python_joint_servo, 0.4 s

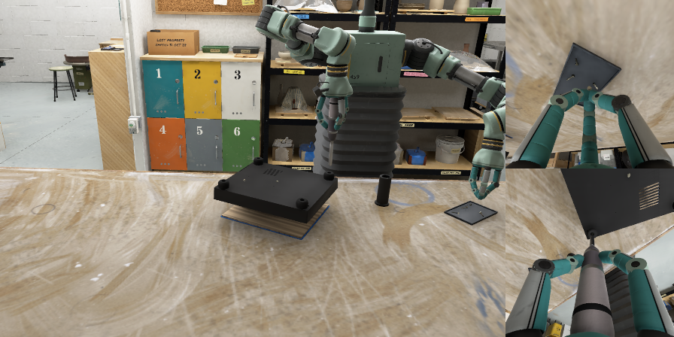R joints 115 30 -117 88 -93 91 8, 548 -177 285, 0 4 -100, -97 -25 -1, 23, tips 0 -18 145, 22 11 146, -14 7 145. L joints 56 53 -67 94 -138 84 108, 549 314 60, 25 -12 -96, -5 99 -14, 0, tips 0 3 145, 4 -2 145, -6 -4 147. Torso joints 379. Base. Camera 1805 -383 641, -93 -3 -38, -4 100 1
right.servo_j([2.011, 0.531, -2.045, 1.534, -1.627, 1.584, 0.145])
right.gripper.move(0.023)
right.move_thumb(0.000, -0.018, 0.145)
right.move_index(0.022, 0.011, 0.146)
right.move_middle(-0.014, 0.007, 0.145)
left.servo_j([0.979, 0.918, -1.165, 1.639, -2.413, 1.475, 1.891])
left.gripper.move(0.000)
left.move_thumb(0.000, 0.003, 0.145)
left.move_index(0.004, -0.002, 0.145)
left.move_middle(-0.006, -0.004, 0.147)
torso.move(0.379)
base.move(0.000, 0.000, 0.000)

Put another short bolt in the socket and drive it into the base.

right.servo_j([2.012, 0.531, -2.045, 1.534, -1.627, 1.585, 0.145])
right.gripper.move(0.022)
right.move_thumb(0.000, 0.011, 0.127)
right.move_index(-0.019, -0.013, 0.114)
right.move_middle(0.022, -0.010, 0.115)
left.gripper.move(0.051)
left.move_thumb(0.000, -0.027, 0.122)
left.move_index(-0.031, 0.018, 0.108)
left.move_middle(0.032, 0.019, 0.106)
